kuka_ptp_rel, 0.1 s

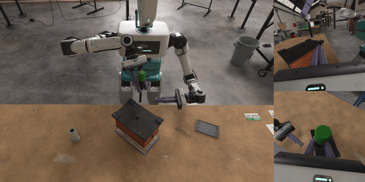R joints 111 33 -81 123 -102 79 -114, 455 -15 1120, 57 31 -76, 48 -88 0, 30. L joints 11 24 -1 104 -73 86 -67, 405 84 971, 0 -99 -10, -100 0 0, 2. Torso joints 350. Base. Camera 1087 -64 1767, -69 2 -72, 1 100 2

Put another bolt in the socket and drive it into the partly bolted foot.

R: PTP_REL {A1 0.98, A2 -2.90, A3 -0.33, A4 -1.20, A5 0.71, A6 -1.12, A7 -0.63}
R: GRIP(0.5)
L: GRIP(0.0)
